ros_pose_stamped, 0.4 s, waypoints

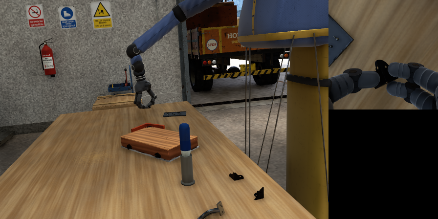R 608 -573 833, -13 1 -99, 87 49 -11, 10, tips 0 -17 156, 15 16 160, -15 16 160. Base. Camera 696 1206 1222, -11 -97 -23, -99 13 -8
pose: {position: {x: 0.6076, y: -0.5725, z: 0.8334}, orientation: {x: -0.505, y: -0.861, z: 0.030, w: 0.060}}
gripper: {position: 0.0102}
thumb: {thumb_x: 0.0000, thumb_y: -0.0166, thumb_z: 0.1565}
index: {index_x: 0.0152, index_y: 0.0160, index_z: 0.1597}
middle: {middle_x: -0.0152, middle_y: 0.0161, middle_z: 0.1601}
base: {forward: 0.0000, left: 0.0000, turn_left: 0.000}

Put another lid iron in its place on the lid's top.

pose: {position: {x: 0.6529, y: -0.4279, z: 0.8427}, orientation: {x: -0.582, y: -0.805, z: 0.057, w: 0.102}}
gripper: {position: 0.0000}
thumb: {thumb_x: 0.0000, thumb_y: -0.0075, thumb_z: 0.1527}
index: {index_x: 0.0152, index_y: 0.0048, index_z: 0.1532}
middle: {middle_x: -0.0152, middle_y: 0.0041, middle_z: 0.1527}
